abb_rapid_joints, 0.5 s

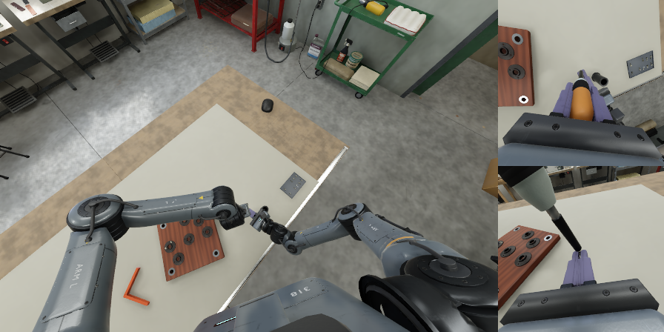R joints 19 25 -112 73 55 -12 -132, 314 -34 120, 75 52 -42, 57 -82 0, 3. L joints 66 15 -109 110 -64 -40 -3, 304 -7 261, 16 -15 -98, -3 -99 14, 31. Torso joints 677. Base. Camera 213 -17 1024, 35 -11 -93, -30 -95 0
T_ROB_R: MoveAbsJ [18.9,25.5,-112.0,73.4,55.4,-11.6,-131.9], vmax, fine, tool0;
T_ROB_R: g_MoveTo 2.5;
T_ROB_L: MoveAbsJ [65.9,15.1,-108.6,109.8,-64.2,-39.6,-2.8], vmax, fine, tool0;
T_ROB_L: g_MoveTo 31.3;
Set_torso [676.6];
Set_base [0.0,0.0,0.0];

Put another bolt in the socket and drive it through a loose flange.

T_ROB_R: MoveAbsJ [18.9,25.5,-112.0,73.5,55.5,-11.5,-132.0], vmax, fine, tool0;
T_ROB_R: g_MoveTo 0.0;
T_ROB_L: MoveAbsJ [64.5,12.6,-104.3,105.0,-70.5,-35.6,11.8], vmax, fine, tool0;
T_ROB_L: g_MoveTo 0.3;
